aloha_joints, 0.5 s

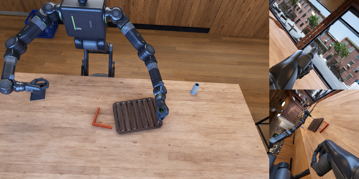R joints 67 38 -69 52 140 -98 -4, 456 -191 944, -85 49 -20, 53 79 -31, 0, tips 18 42 106, 19 51 107, 7 45 63, -10 43 56, -22 42 51. L joints 49 44 -39 40 13 27 130, 700 484 967, 75 -65 5, -64 -75 -13, 0, tips 65 -95 79, 22 -33 64, 6 -30 61, -11 -27 56, -27 -39 72. Torso joints 283. Base. Camera 1212 330 1881, -61 3 -79, -2 100 6
[0.849, 0.772, -0.672, 0.694, 0.221, 0.470, 2.266, 0.00, 0.065, -0.095, 0.079, 0.022, -0.033, 0.064, 0.006, -0.030, 0.061, -0.011, -0.027, 0.056, -0.027, -0.039, 0.072, 1.173, 0.671, -1.199, 0.901, 2.441, -1.704, -0.069, 0.00, 0.018, 0.042, 0.106, 0.019, 0.051, 0.107, 0.007, 0.045, 0.063, -0.010, 0.043, 0.056, -0.022, 0.042, 0.051, 0.283, 0.000, 0.000, 0.000]

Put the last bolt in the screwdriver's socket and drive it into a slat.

[0.846, 0.754, -0.667, 0.660, 0.224, 0.498, 2.261, 0.00, 0.064, -0.095, 0.079, 0.022, -0.036, 0.061, 0.005, -0.034, 0.057, -0.011, -0.029, 0.053, -0.028, -0.039, 0.070, 1.174, 0.669, -1.199, 0.899, 2.440, -1.704, -0.069, 0.00, 0.018, 0.048, 0.102, 0.021, 0.046, 0.105, 0.007, 0.045, 0.063, -0.010, 0.043, 0.056, -0.021, 0.042, 0.051, 0.283, 0.000, 0.000, 0.000]
